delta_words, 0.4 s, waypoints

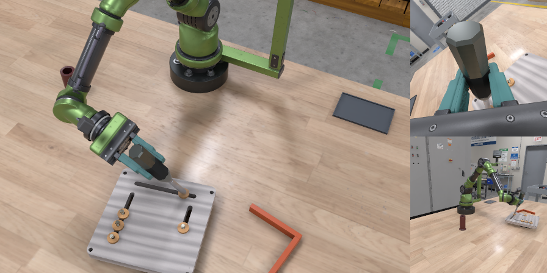R -101 776 561, 81 22 -54, -58 38 -72, 31. Camera 957, 0 77 64, 100 -1 0

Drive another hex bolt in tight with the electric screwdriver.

R left 2 up 7 near 6 tipaway 0 close 31
